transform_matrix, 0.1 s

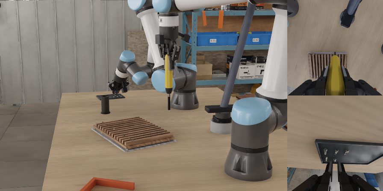R 395 -707 36, 19 -59 -79, 95 30 0, 12. L 235 4 296, -2 -1 -100, -36 93 0, 29. Camera 569 1569 539, -14 -96 -23, -99 15 0
right matrix: -0.237 0.953 0.191 0.395 0.749 0.304 -0.589 -0.707 -0.619 0.004 -0.786 0.036; gripper: 0.012
left matrix: -0.932 -0.362 -0.022 0.235 -0.362 0.932 -0.005 0.004 0.022 0.003 -1.000 0.296; gripper: 0.029

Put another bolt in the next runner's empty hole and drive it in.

right matrix: -0.237 0.952 0.192 0.395 0.749 0.305 -0.589 -0.707 -0.619 0.004 -0.785 0.033
left matrix: -0.932 -0.362 -0.022 0.235 -0.362 0.932 -0.005 0.004 0.022 0.003 -1.000 0.297; gripper: 0.019
